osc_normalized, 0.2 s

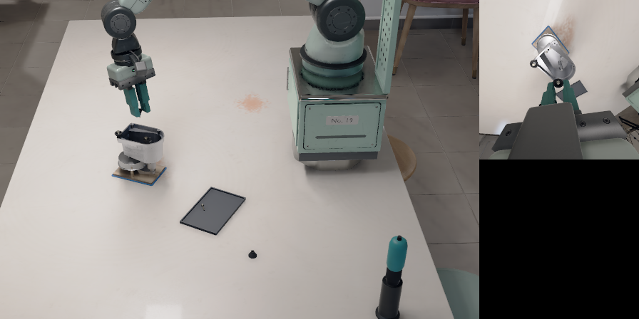R 470 94 197, -13 8 -99, -80 -59 6, 18. Camera 282 1589 1091, -3 -82 -57, -100 4 -1

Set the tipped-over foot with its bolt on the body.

[0.101, -0.185, -0.105, -0.082, -0.137, -0.113, 0.73]
